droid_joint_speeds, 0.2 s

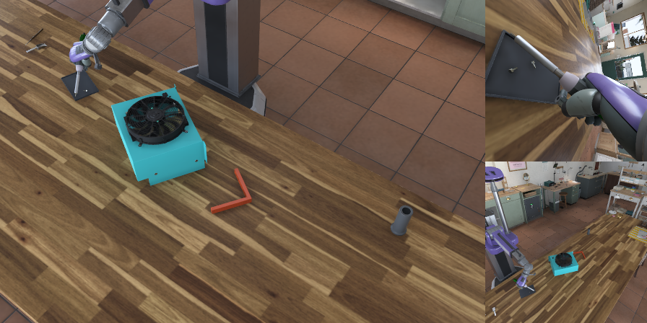R joints -3 74 86 -45 -78 59, 592 -103 40, -39 -25 -89, 59 -81 -3, 0, tips 35 64 102, 19 32 74, 5 29 74, -9 26 68, -20 28 64. Torso joints 650. Base. Camera 1497 1298 1344, -52 -37 -77, -59 81 0

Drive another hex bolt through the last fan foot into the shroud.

[0.00, 0.00, 0.000, 0.00, 0.00, 0.00, 1.00, 0.000, 0.000, 0.000, 0.000, 0.000, 0.000, 0.000, 0.000, 0.000, 0.000, 0.000, 0.000, 0.000, 0.000, 0.000, 0.000, 0.000, 0.000, 0.00]
